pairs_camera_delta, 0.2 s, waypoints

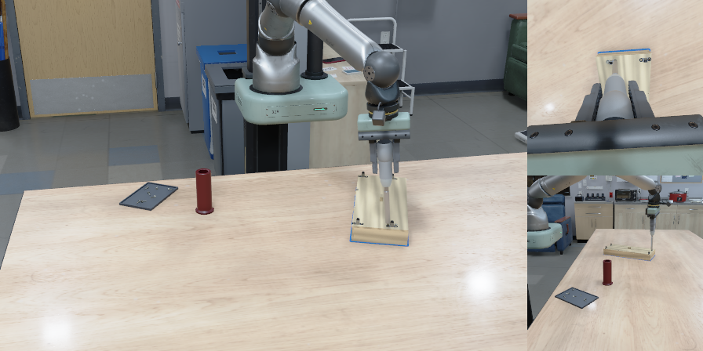R 273 -19 1526, 11 92 38, -98 3 20, 35. Base. Camera 771, 0 -92 -39

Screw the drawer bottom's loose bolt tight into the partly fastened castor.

position x=-1 y=+0 z=+0 grip=-10
